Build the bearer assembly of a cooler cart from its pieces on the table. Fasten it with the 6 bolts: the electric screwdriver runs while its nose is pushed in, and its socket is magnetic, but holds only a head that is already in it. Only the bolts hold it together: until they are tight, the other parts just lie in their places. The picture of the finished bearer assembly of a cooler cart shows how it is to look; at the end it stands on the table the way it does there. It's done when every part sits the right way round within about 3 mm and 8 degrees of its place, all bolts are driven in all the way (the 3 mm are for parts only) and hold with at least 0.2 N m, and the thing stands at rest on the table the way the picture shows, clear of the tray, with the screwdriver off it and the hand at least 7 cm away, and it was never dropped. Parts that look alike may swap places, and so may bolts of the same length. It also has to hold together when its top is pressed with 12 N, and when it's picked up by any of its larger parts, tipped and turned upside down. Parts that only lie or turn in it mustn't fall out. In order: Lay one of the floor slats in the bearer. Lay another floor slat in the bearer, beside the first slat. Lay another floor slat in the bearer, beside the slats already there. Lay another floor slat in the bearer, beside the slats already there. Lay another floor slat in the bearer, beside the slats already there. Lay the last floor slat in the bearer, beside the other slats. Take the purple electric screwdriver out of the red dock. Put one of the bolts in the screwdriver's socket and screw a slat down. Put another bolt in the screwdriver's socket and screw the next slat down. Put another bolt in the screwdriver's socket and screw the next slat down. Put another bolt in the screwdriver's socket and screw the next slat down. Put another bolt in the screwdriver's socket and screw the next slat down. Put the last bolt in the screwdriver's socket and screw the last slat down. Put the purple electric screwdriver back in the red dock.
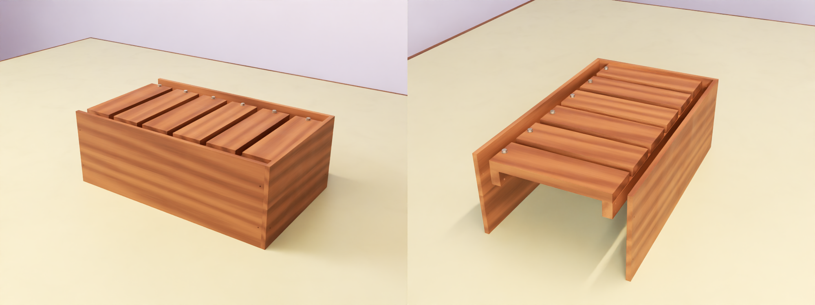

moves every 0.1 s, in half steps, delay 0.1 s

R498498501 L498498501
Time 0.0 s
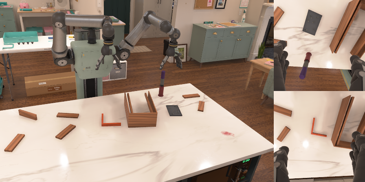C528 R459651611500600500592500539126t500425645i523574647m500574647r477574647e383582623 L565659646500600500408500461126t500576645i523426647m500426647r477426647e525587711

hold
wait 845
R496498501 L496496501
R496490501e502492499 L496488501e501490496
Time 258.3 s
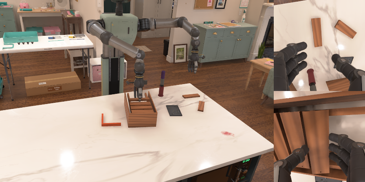C528 R512717630504598479485521597040t500470645i523527647m500527647r477527647e448622680 L626692714503597475514475404051t500535645i523466646m500466647r477467646e604609803

Rt500499500i500501500
Ri500501500m500501500r500501500
Rt500498500i500502500m500502500r500502500
Rt500495500i500505500m500506500r500506500
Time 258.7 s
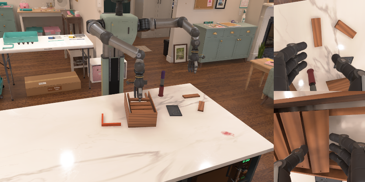C528 R512717630504598479485521597043t500468645i523528646m500528647r477528647e448622680 L626692714503597475514475404051t500535645i523466646m500466647r477467646e604609803

Ri500505500m500506500
Rt500498500
hold
hold
hold
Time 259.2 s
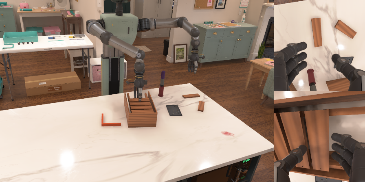C528 R512717630504598479485521597052t500464645i523533646m500534647r477533647e448622680 L626692714503597475514475404051t500535645i523466646m500466647r477467646e604609803

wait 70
Lt500501500i500499500m500499500r500499500
R497494503 L498500501499492502500t500505500i500496500m500496500r500495500
R497486503 L498504499501482504500t500506500i500495500m500495500r500494500
R492474500 L499510498502468507500
R486462498 L498516493503452511500r500498500
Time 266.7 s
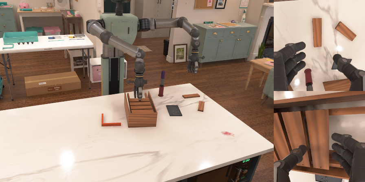C528 R512714630504598479485521597052t500464645i523533646m500534647r477533647e447620680 L626694714503597476527476407060t500540645i523462646m500462647r477462646e604610801

R473448494 L498522491502438515500t500501500
R456432487 L498526491504428516500
R437422481 L500526494504424516500
R426416476e437438487 L500526494504424516500
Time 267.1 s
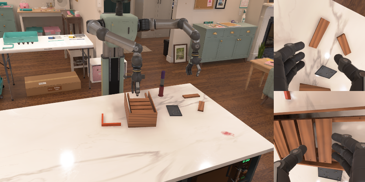C528 R506703628504598479485522596052t500464645i523533646m500534647r477533647e441614677 L627699712503598480567483427061t500540645i523462646m500462647r477461646e604611797

R428422474 L500524492502424515500
R442432476 L500524494502424513500e496508465
R457452483 L500526494504424514500
R470466489e485478502 L500526492504424514500
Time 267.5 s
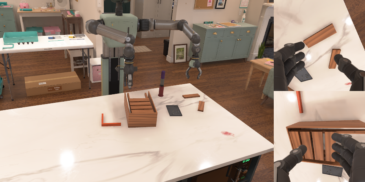C528 R492687622505598479485522596052t500464645i523533646m500534647r477533647e428603675 L627705710502599484597494476061t500540645i523462646m500461647r477461646e604614792

R483484495500500500500 L498526491505424512500
L498526491503424509500
R495500503 L498526491503424509500
L498524491503424509500
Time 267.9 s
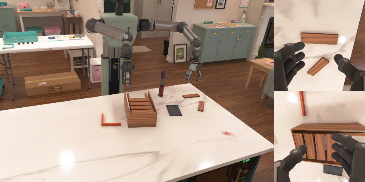C528 R490684621505598479485522596052t500464645i523533646m500534647r477533647e425599675 L628711708501599488595503532061t500540645i523462646m500461647r477461646e603617785

L498526491506422508500
L498526493506422508500
L498526491504424507500
L500528492505424506500
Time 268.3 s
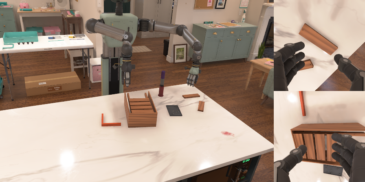C528 R489684621504598479485522596052t500464645i523533646m500534647r477533647e425599675 L628718706500600492560506579061t500540645i523462646m500461647r477461646e601622778

L500528492505422504500
L498526491505424504500
L498528491503426503500e480522456
L498530493503432503500
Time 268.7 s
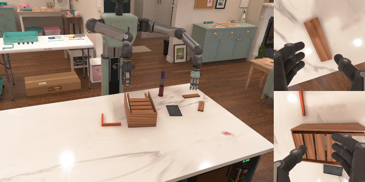C528 R489684621504598479485521596052t500464645i523533646m500534647r477533647e425599675 L629725704500600496500504600061t500540645i523462646m500461647r477461646e597629769

L497532495504448501500
L494534498504464501500
L497526497500480500500
L498520499
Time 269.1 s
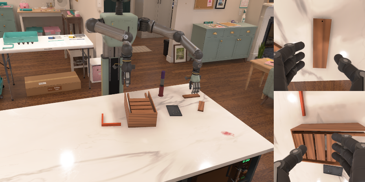C528 R489685621504598479485521596052t500464645i523533646m500534647r477533647e425599675 L628732703499600499472501596061t500540645i523462646m500461647r477461646e594633764

L498508501
L495500503
hold
hold
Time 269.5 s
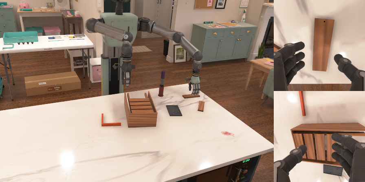C528 R489684621504598479485522596052t500464645i523533646m500534647r477533647e425599675 L629734703499600498470502596061t500540645i523462646m500461647r477461646e594635763

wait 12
L497498503t500499500i500501500m500501500r500501500
L497504503t500498500
L496514505501500498500t500494500i500503500m500503500r500503500
L496524507t500490499i500505500m500505500r500505500
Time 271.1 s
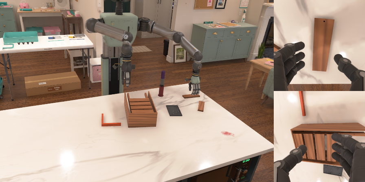C528 R489684621504598479485521596052t500464645i523533646m500534647r477533647e425599675 L629735703499600498471502596061t500540645i523462646m500462647r477462646e594635763

L496532507t500488498i500506499m500507499r500506499
L496532505t500502500i500500501m500501500r500501500
L496524505501500498500i500498500m500498500r500498500
L497514503
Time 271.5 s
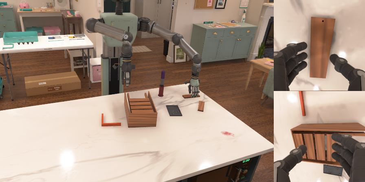C528 R489684621504598479485521596052t500464645i523533646m500534647r477533647e425599675 L629741704500600499471501596046t500531644i523466646m500467646r477466646e592639762

hold
L495500503
hold
L497498503t500497500i500503500m500503500r500503500
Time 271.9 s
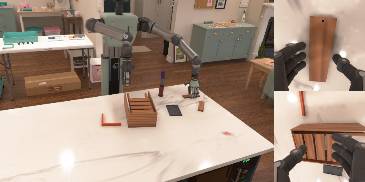C528 R489684621505598479485522596052t500464645i523533646m500534647r477533647e425599675 L629744704501600499471501596055t500537645i523464646m500464646r477464646e591640761

Lt500494500i500507500m500506500r500507500
Lt500490500i500510500m500510500r500510500
Lt500492500i500507500m500507500r500507500
Lt500495500i500501500m500502500r500501500
Lt500492498i500502499m500502499r500502499
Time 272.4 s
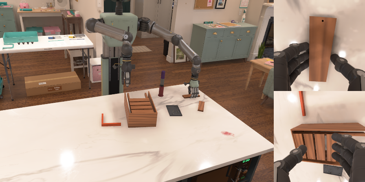C528 R489684621504598479485522596052t500464645i523533646m500534647r477533647e425599675 L629744704500600499471501596042t500532645i523472646m500472646r477472646e591640761

Lt500489497i500504499m500504499r500504499
hold
Lt500490498i500506499m500506499r500505499
hold
hold
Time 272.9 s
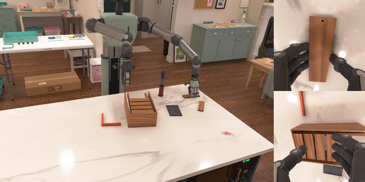C528 R489684621504598479485521596052t500464645i523533646m500534647r477533647e425599675 L629744704500600499471501596039t500529644i523472646m500472646r477472646e591640761

Lr500505499
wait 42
R490500499 L496492501
R479500494 L496482501
R462500487 L493468494498506499500
R449498481 L490454484498514499500
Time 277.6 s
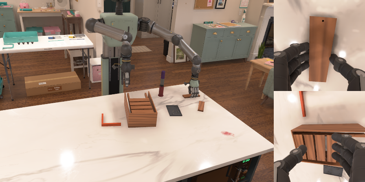C528 R488685620504598479485521596052t500464645i523533646m500534647r477533647e423599674 L629742704501600499471501596039t500529644i523473646m500473646r477473646e592639762

R437498475 L486442471498528499500
R429498472 L484436457499540498500
R432498475 L476438443499552498500
R445500481 L466442433499558498500
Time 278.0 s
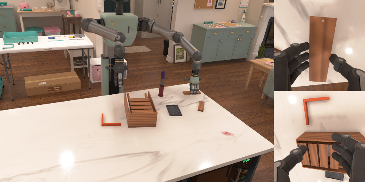C528 R475684615505598479485522596052t500464645i523533646m500534647r477533647e414599673 L627731697501600497490503599039t500529644i523473646m500473646r477473646e592633760

R458500487 L457444427497562497500
R473498494 L449448433497560497500
R486496498 L440452436497560497500
L432456440497560495500
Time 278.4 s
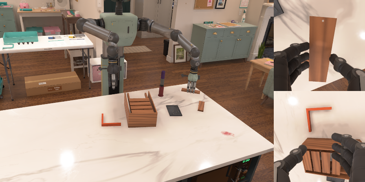C528 R466685611505598479485521597052t500464645i523533646m500534647r477533647e407599673 L619720681501600495535504594039t500529644i523473646m500473646r477473646e585627749

L428462441497560495500e463472457
L426466442497560495500
L421470445497562495500
L417472448495562494500
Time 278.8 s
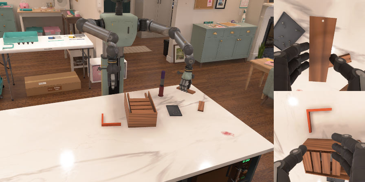C528 R466685611504598479485521597052t500464645i523533646m500534647r477533647e407600673 L604712667502600492573504568039t500529644i523473646m500473646r477473646e579620741

L416476454496562493500
L416476454498560493500
L413478457498560493500
L406478457496560493500
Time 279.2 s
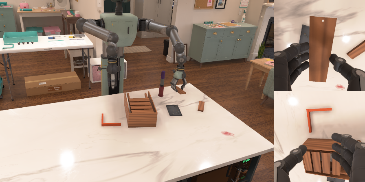C528 R466684611505598479485521596052t500464645i523533646m500534647r477533647e407599673 L586707655502599489596501527039t500529644i523473646m500473646r477473646e572616735

L407484464497560491500
L408488466498560491500
L407490468498562491500
L404494471497560491500e442486470
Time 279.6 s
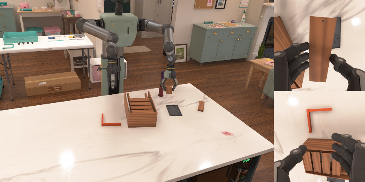C528 R466685611505598479485521597052t500464645i523533646m500534647r477533647e407599673 L566703646503599486598494481039t500529644i523473646m500473646r477473646e562612729

L403496475497560491500
L406496480497560491500
L403502488498560491500
R501498504 L397502494497562489500
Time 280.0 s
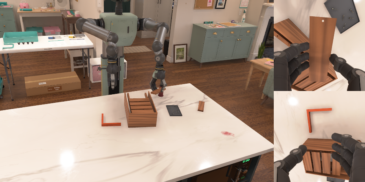C528 R466685611505598479485521597052t500464645i523533646m500534647r477533647e407599673 L545702639503598483579487440039t500529644i523473646m500473646r477473646e552609724

L398504507497562489500
L405506517497560489500
L415514527497554489500
L427520528498546491500
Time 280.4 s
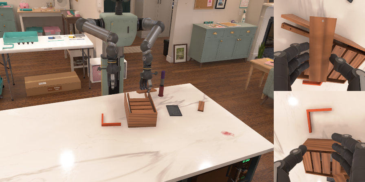C528 R466685611505598479485521597052t500464645i523533646m500534647r477533647e407599673 L523704640503598480542481411039t500529644i523473646m500473646r477473646e543606721

L449524524500534494500
L470528518499522496500
L486524511499510498500
L496516505
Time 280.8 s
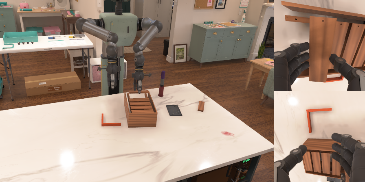C528 R465685611505598479485521597052t500464645i523533646m500534647r477533647e407599673 L511709644504598479515478404039t500529644i523473646m500473646r477473646e540606720

hold
hold
hold
hold
